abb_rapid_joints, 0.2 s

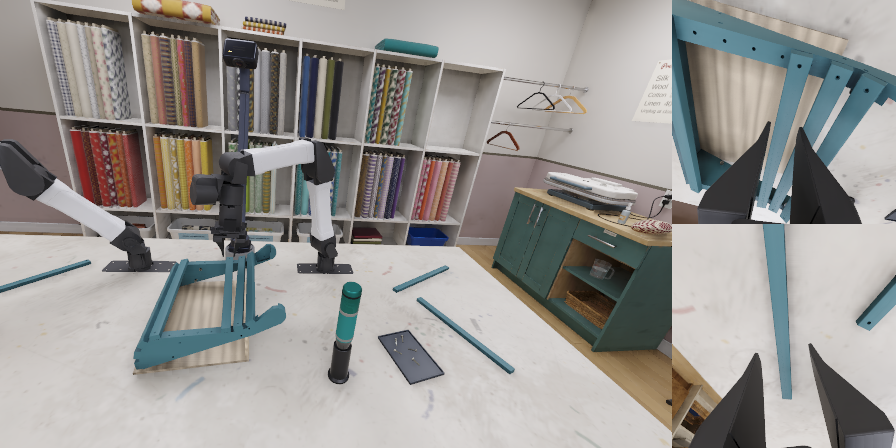R joints -65 43 51 76 86 -60, 234 -739 95, 14 -13 -98, 9 99 -12, 44. L joints 61 11 88 73 98 68, 209 -2 136, 18 -4 -98, -13 99 -7, 25. Camera 990 135 556, -91 18 -37, 15 98 11
T_ROB_R: MoveAbsJ [-65.1,43.0,50.9,75.8,86.2,-60.3], vmax, fine, tool0;
T_ROB_R: g_MoveTo 43.9;
T_ROB_L: MoveAbsJ [60.9,10.7,88.4,73.5,98.0,68.2], vmax, fine, tool0;
T_ROB_L: g_MoveTo 24.8;

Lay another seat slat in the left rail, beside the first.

T_ROB_R: MoveAbsJ [-69.6,42.9,56.4,74.0,84.3,-60.2], vmax, fine, tool0;
